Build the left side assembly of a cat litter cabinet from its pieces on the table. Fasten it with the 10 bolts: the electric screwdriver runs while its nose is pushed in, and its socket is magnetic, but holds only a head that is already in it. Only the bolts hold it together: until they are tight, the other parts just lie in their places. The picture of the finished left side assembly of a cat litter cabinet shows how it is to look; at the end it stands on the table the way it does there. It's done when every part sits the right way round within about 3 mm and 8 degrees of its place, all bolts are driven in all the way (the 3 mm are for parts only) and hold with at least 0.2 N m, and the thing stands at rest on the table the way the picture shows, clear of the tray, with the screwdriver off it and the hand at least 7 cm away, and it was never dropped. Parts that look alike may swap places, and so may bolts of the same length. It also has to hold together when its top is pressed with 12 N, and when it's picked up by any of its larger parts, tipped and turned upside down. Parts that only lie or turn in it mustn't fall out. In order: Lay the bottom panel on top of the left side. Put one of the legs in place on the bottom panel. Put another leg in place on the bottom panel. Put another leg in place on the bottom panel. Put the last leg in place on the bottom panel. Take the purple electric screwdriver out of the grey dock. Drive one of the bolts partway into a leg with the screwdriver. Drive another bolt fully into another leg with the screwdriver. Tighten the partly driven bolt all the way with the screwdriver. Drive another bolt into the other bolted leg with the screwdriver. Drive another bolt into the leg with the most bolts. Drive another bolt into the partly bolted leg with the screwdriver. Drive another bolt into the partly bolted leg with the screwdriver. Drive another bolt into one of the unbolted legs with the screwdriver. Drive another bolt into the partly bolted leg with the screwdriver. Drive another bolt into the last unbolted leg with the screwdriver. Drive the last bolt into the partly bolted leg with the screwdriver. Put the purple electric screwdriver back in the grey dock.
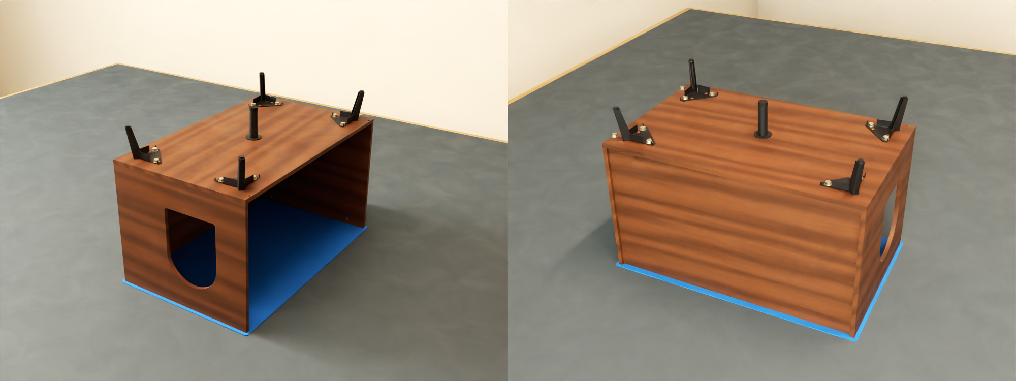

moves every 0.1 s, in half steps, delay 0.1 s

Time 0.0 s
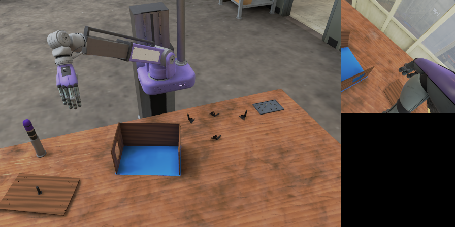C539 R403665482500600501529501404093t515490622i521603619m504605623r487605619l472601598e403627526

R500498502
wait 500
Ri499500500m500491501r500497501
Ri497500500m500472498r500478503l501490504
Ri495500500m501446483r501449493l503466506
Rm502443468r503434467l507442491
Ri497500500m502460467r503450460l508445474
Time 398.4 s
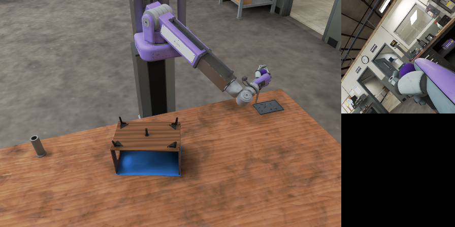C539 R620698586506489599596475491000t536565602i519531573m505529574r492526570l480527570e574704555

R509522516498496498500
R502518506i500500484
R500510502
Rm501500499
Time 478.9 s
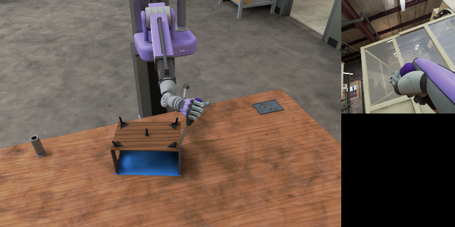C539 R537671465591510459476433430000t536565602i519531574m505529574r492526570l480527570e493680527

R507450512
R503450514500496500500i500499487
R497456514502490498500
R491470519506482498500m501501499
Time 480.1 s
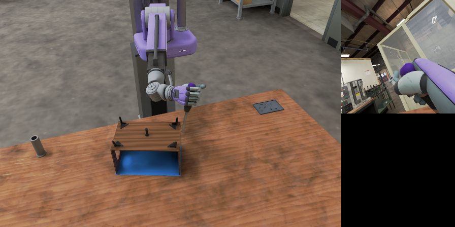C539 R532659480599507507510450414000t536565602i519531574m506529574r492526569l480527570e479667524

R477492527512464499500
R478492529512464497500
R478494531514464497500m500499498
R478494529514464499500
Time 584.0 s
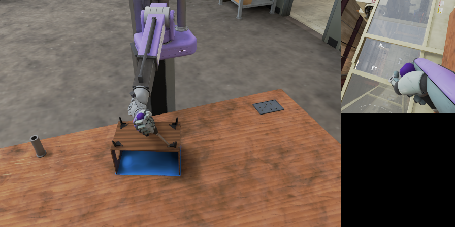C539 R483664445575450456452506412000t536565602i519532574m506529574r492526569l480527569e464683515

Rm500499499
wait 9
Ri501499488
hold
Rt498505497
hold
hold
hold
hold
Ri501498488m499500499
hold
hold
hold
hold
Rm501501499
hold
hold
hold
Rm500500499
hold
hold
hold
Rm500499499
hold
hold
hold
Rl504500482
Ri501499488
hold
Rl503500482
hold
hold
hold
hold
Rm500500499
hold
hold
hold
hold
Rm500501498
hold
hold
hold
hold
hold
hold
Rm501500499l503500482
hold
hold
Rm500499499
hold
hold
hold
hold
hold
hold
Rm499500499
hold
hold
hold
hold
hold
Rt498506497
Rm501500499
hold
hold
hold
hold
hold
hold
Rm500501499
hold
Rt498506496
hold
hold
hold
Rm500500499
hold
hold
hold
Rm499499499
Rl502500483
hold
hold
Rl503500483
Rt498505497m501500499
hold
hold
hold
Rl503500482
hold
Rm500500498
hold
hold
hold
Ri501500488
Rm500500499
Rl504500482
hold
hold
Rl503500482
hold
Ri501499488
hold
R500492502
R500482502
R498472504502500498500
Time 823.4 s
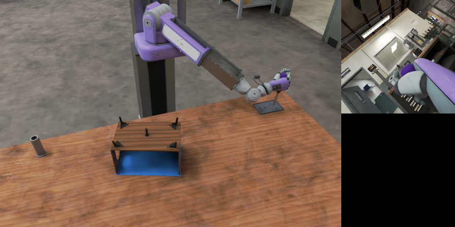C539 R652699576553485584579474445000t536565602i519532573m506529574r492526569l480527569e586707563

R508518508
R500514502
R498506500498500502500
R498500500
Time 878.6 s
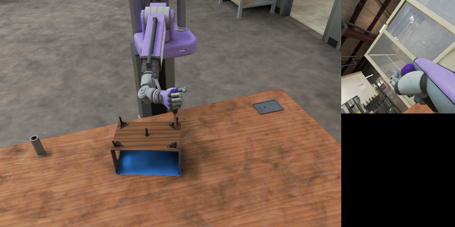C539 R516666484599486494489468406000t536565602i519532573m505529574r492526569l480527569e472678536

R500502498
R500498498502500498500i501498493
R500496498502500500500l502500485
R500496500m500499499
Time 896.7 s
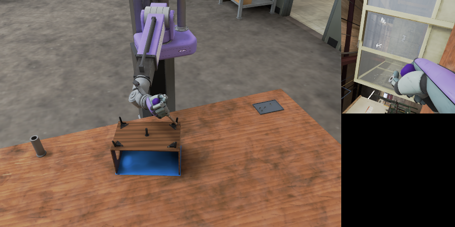C539 R500660468587454484485507401000t536565602i519531574m506528574r492526569l480527569e466677529

R558508539494494504500i502499492
R571512548494494506500l502500486
R579516556492492506500
R588518563492492506500m499500499
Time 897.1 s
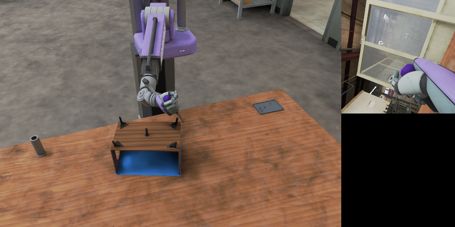C539 R513662476589456489489503401000t536565602i519531574m506528574r492526569l480527569e476680535

R590520565492492506500
R588520567492492506500l503501486
R586518567490492507500i501499492m500501499
R588516567490490509500t498504498
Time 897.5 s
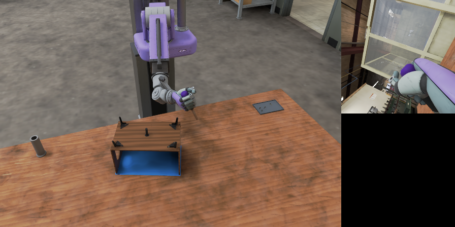C539 R531667490591458495494497400000t536565602i519531574m505528574r492526569l480527569e489683545

R588518565492490508500
R584524561492492508500m500500498l503500485
R585526559492492508500
R591528559494492508500
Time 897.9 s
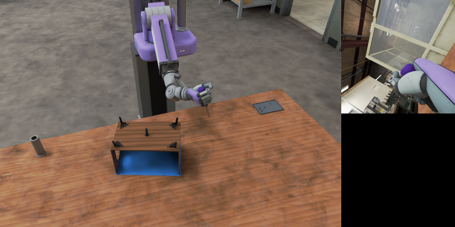C539 R550672503593463503499491400000t536565602i519531574m505529574r492526569l480527569e501687553

R589524559494492508500
R588522563492492508500
R584520565492492506500
R582522566492490506500
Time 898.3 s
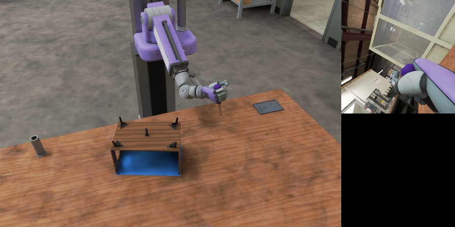C539 R569677516594467509505486401000t536565602i519531574m505529574r492526569l480527569e514690561

R584524565492490506500t498504497
R586524565492492506500i500499492m501500499
R584522563492492508500
R584522561492492508500
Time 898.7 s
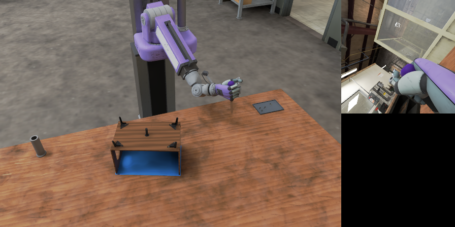C539 R587683530594471516510481402000t536566601i519531574m506529574r492526569l480527569e527694568

R585522557492492508500
R589524557492492506500
R589524555490492507500
R587524555490492509500t498503499
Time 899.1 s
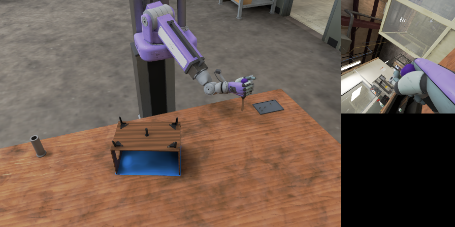C539 R605688542594475522516476404000t536566601i519531573m506529574r492526569l480527569e541698574

R587522557492492508500i501499492m500500499
R585518557492492508500
R581518556492492508500m499500499
R573516552492492508500
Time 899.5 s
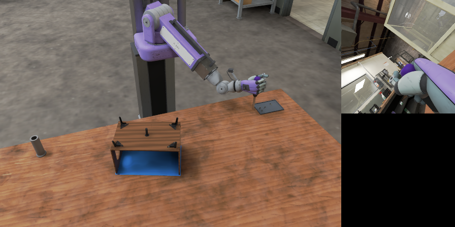C539 R624693554594481528522472407000t536565602i519531574m506529574r492526569l480527569e556702580

R561516545492492506500r501503484
R550518537494494504500
R536522528496496504500
R521522519
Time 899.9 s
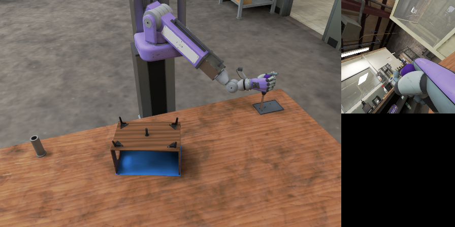C539 R636698563593485533527469409000t536565602i519531573m505529574r492526569l480527569e565705584

R509520510r500503484
R502516504
hold
R498500500498500502500m501499498
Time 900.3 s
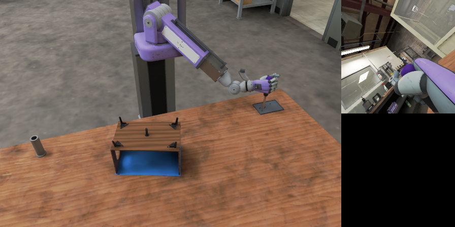C539 R638702565593486534528469409000t536565602i519531573m505529574r492526569l480527569e566708584

Ri502499492
hold
hold
Rr499503484
Rm500500499
hold
Ri501499492
Rt499503498
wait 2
Rl502500485
Rm499501499
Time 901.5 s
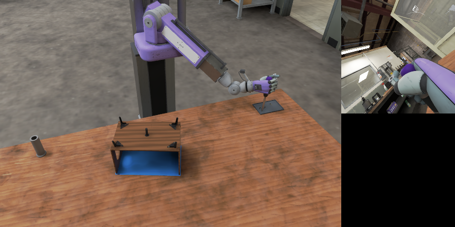C539 R638702565593487534528468409000t536565602i519531573m506529574r492526569l480527569e566708584

Rr500503484
Rl503500485
Rt498503499i500499492
hold
hold
hold
Rt498503498m501500498
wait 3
Rl503500484
Rt498503499i501499492
Rm500499499
hold
hold
R496498500
R496500498
R496500498
R496500498
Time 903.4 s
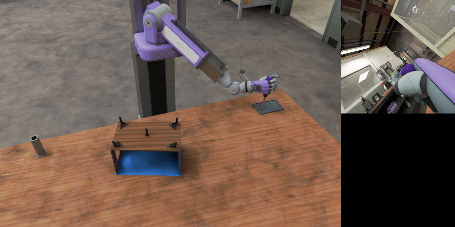C539 R638703565593487534528468409000t536565602i519531573m506528574r492526569l480527569e566709584

hold
Rm500500499
R498498502
Rt497504498
R500500500m500501498
hold
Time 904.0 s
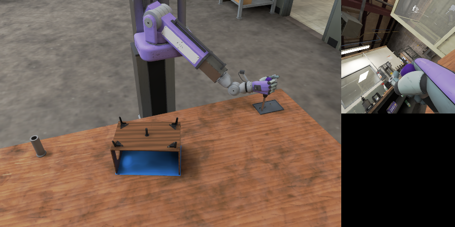C539 R638703565593487534528468409000t536565602i519531574m506529574r492526569l480527569e566709584

hold
hold
R496498500
hold
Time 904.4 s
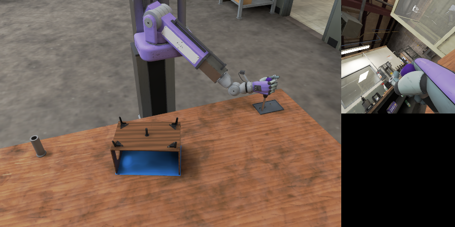C539 R638704565593487534528468409000t536565602i519531574m506529574r492526569l480527569e566709584

R498498500t498504497
hold
R498500502
R498496500i502499492m500500499
R498496500
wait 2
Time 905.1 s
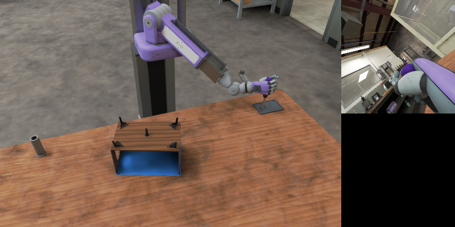C539 R638704565593487534528468410000t536566601i519531574m506529574r492526569l480527569e566709584

hold
Ri501499492m499499499
Rt499503499
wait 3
R498498500m501500499
hold
R498500504500496500500
R500500508500492500500
R501500514500486500500
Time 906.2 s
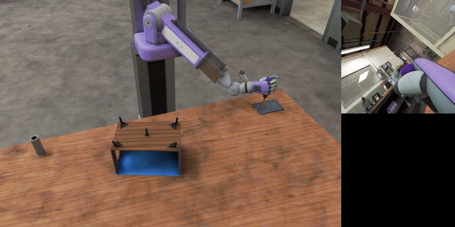C539 R638704565593487535530468410000t537565602i519531574m506528574r492526569l480527569e566709583

R501498518500482500500r500503484
R501498524500478500500m500501498
R501498526502474500500i500499492
R499498526502470500500t498504498
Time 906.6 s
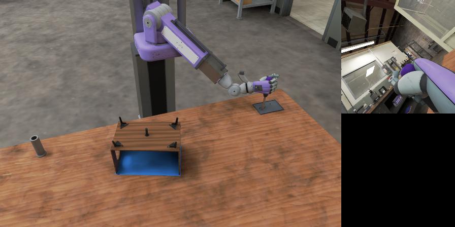C539 R638704570587487548542468415000t537565602i519531574m506529574r492526569l480527569e566709581

R497498526500468500500
R495498526500468500500
R493498524500468498500m500500499
R491498523500468498500
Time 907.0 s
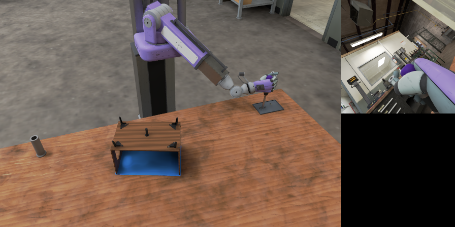C539 R638704576574487566560469426000t536565602i519531573m506529574r492526569l480527569e567710576

R489500521500468500500
R487500521500466500500i501499492
R485498521502466500500
R483498517502466500500t497504498
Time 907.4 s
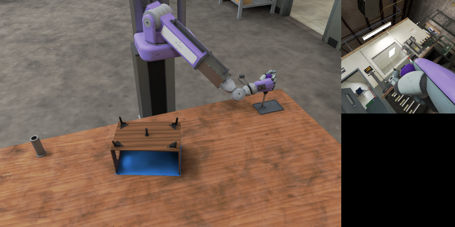C539 R635704581557487581575468442000t536565602i519531573m506529574r492526569l480527569e569710570

R481498515502466500500l503500485
R481498513500468498500
R479498511500466498500
R476498509502466500500
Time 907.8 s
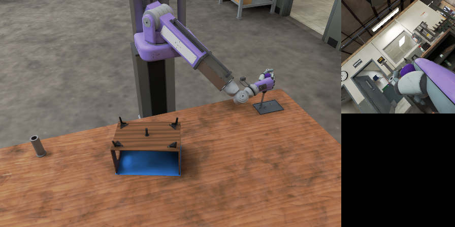C539 R631704585537487592586468461000t536565602i519531573m506529574r492526569l480527569e572710563

R474498507502466500500m500499499
R472498506500468500500
R472498504500468500500
R470498502502470500500
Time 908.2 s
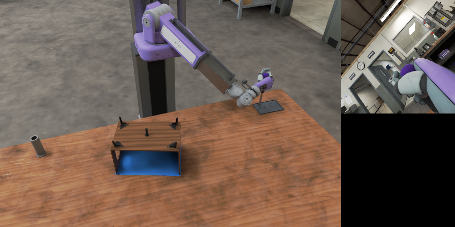C539 R625704587515487598593469482000t536565602i519531573m506528574r492526569l480527569e576711557

R470498502502470498500
R474500501500474498500
R480500499500478500500
R486498499
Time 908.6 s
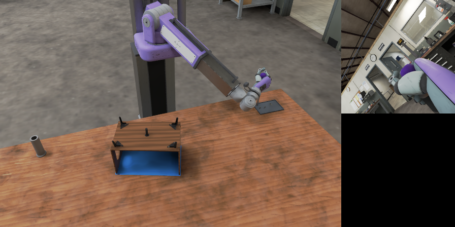C539 R619704587495487599595468500000t536565602i519531573m506528574r492526569l480527569e579711553

R494498498500494500500m500500498
hold
hold
Rt498503497
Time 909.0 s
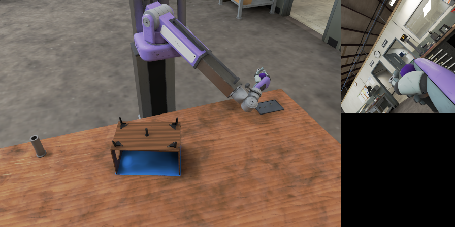C539 R618704587491487599595469505000t536565602i519531573m506529574r492526569l480527569e580711552

hold
Rm500501499r499503484
hold
Rt499503499
hold
hold
hold
Rt498503499
hold
Rm500500499r500503484
hold
hold
hold
Ri502499492
Rm500499499
hold
Ri501499492
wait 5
R498496500m499500498
R498486500
R500476500500502502500
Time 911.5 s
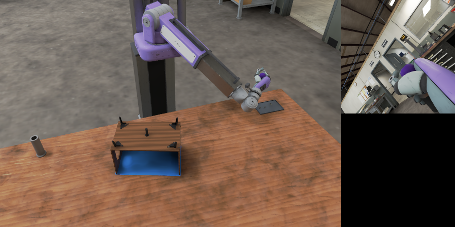C539 R618704587491487599595469504000t536565602i519531573m505528574r492526569l480527569e579711552

R506476496498506506500
R512486491499510510500i500499492
R517498487501516518500m501501499
R523504485501520522500
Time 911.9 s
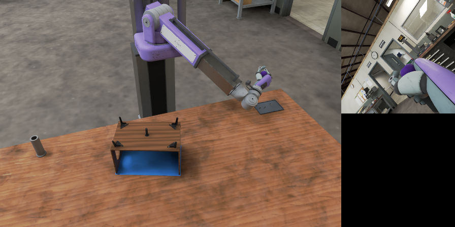C539 R620701586497486599597474500000t536565602i519531573m505529574r492526569l480527569e578707552

R525508483501524526500
R527510478501524526500t498504498
R527514476503524526500
R525516475503524526500
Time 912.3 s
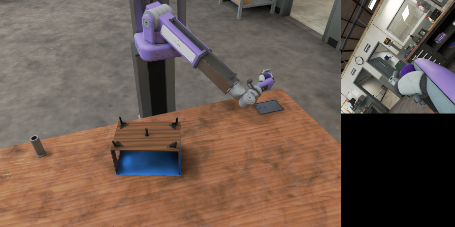C539 R626703581515485598598492484000t536565602i519531573m506529574r492526569l480527569e575705553

R525516475502526528500
R527516474502526528500i501499492
R529516474502526528500
R533516474502526528500m500500498
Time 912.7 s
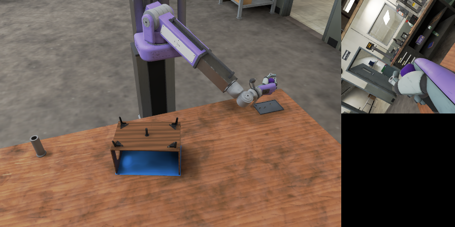C539 R633707575534487593594511468000t536565602i519532573m506529574r492526569l480527569e572703554

R535514474501524526500
R537514474499524526500
R536516472499526526500
R536518472500528528500m500499499
